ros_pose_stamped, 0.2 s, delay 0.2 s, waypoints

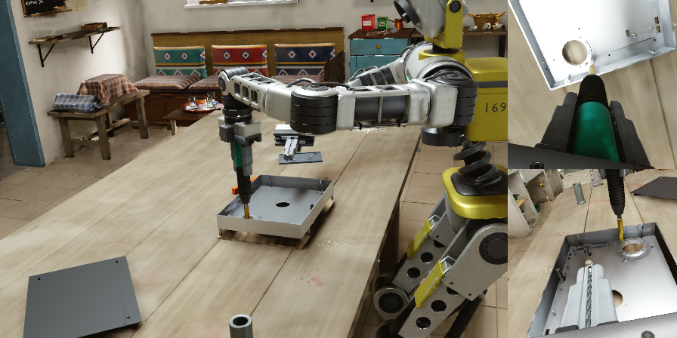R 418 -71 151, 8 95 -29, 100 -9 0, 2. L 502 143 194, 0 0 -100, -70 71 0, 31. Base. Camera 238 1359 647, 18 -92 -34, -98 -16 -7
right_pose: {position: {x: 0.4181, y: -0.0709, z: 0.1510}, orientation: {x: -0.592, y: -0.543, z: -0.440, w: 0.402}}
right_gripper: {position: 0.0016}
left_pose: {position: {x: 0.5024, y: 0.1429, z: 0.1940}, orientation: {x: 0.381, y: -0.925, z: -0.001, w: 0.002}}
left_gripper: {position: 0.0314}
base: {forward: 0.0000, left: 0.0000, turn_left: 0.000}

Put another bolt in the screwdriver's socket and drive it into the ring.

right_pose: {position: {x: 0.4185, y: -0.0710, z: 0.1513}, orientation: {x: -0.594, y: -0.540, z: -0.440, w: 0.402}}
right_gripper: {position: 0.0000}
left_pose: {position: {x: 0.5028, y: 0.1432, z: 0.2066}, orientation: {x: 0.392, y: -0.920, z: -0.002, w: -0.003}}
left_gripper: {position: 0.0000}
base: {forward: 0.0001, left: -0.0002, turn_left: -0.001}
